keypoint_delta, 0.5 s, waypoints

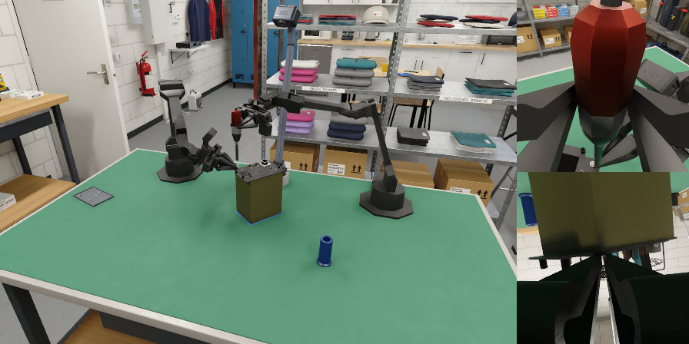R -85 550 1125, 94 31 -17, 20 -8 98, 2. L -76 393 1130, -70 31 -64, -68 0 73, 33. Camera 1507, 0 45 89, 100 0 0

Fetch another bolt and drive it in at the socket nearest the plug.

R500500500501500505499500496 L502504499505499493492500508
